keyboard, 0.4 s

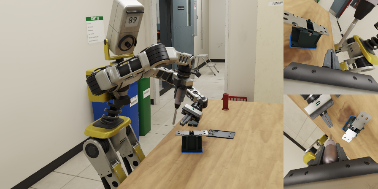R 169 414 1496, -19 97 17, 53 25 -81, 35. L 192 572 1547, -65 36 -67, -75 -37 54, 3. Base. Camera 667, -1 25 97, 100 6 0

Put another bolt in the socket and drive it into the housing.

R> a31 r24 w24 k8 q2 l9 x13 L> a40 r2 s10 k21 e5 l7 x3
